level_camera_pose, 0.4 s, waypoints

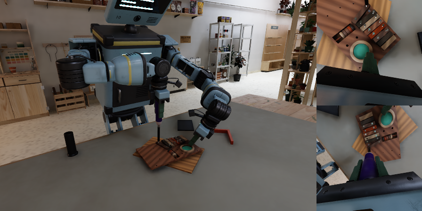R -6 280 743, -4 99 14, 39 15 -91, 34. L 141 428 730, -47 85 23, 44 0 90, 0. Base. Camera 472, -1 31 95, 100 3 0
R499570436496599514539515409034 L535607433453585523544500590000 B500500500

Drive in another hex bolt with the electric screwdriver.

R498570440499600505539505408020 L535609433453585524544499590000
